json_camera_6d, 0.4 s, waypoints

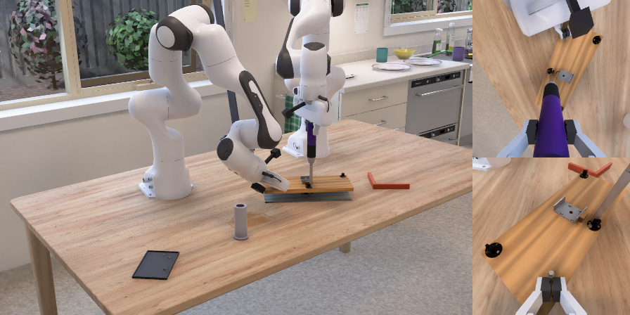R 131 94 1932, 59 43 68, 66 22 -72, 2. L 255 -94 1879, 1 95 31, -37 -29 88, 30. Camera 768, -2 -95 -31
{"right": {"position": [0.131, 0.094, 1.932], "rotation": [0.464, -0.872, 0.153, 0.657, 0.223, -0.720], "gripper": 0.002}, "left": {"position": [0.255, -0.094, 1.879], "rotation": [-0.929, 0.128, -0.347, -0.369, -0.286, 0.884], "gripper": 0.030}}

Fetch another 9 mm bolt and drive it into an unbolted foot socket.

{"right": {"position": [0.131, 0.096, 1.933], "rotation": [0.466, -0.871, 0.155, 0.657, 0.224, -0.720], "gripper": 0.000}, "left": {"position": [0.255, -0.090, 1.881], "rotation": [-0.933, 0.130, -0.335, -0.359, -0.288, 0.888], "gripper": 0.000}}
